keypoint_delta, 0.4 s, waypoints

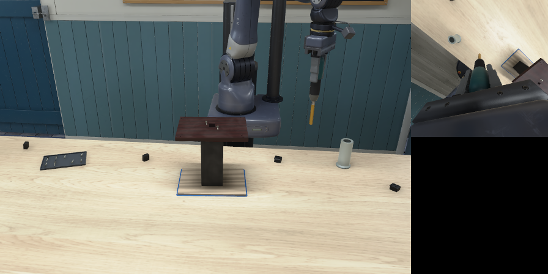R 325 323 1088, 0 100 0, -60 0 -80, 35. Base. Camera 649, 0 43 90, 100 1 0

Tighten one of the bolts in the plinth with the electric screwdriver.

R347463455479500472521500527 B500500500
